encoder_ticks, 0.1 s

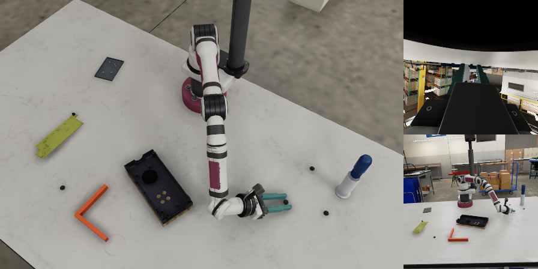R joints -39 81 58 37 94 13, 225 459 13, -70 58 -41, -64 -77 0, 28. Camera 766 509 1086, -47 -32 -83, -56 83 0
1606,2971,2710,2473,3115,2191,28

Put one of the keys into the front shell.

1604,2969,2712,2472,3109,2198,0
